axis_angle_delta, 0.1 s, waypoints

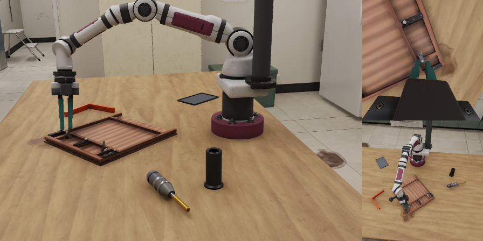R 548 -27 805, 5 21 -98, 98 20 9, 13. Camera 360 1285 1254, -13 -94 -33, -99 14 -2

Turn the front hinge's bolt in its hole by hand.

position: -0.1 0.1 -0.4; rotation: 0.07 0.21 -0.97 16.7; gripper: 1.1
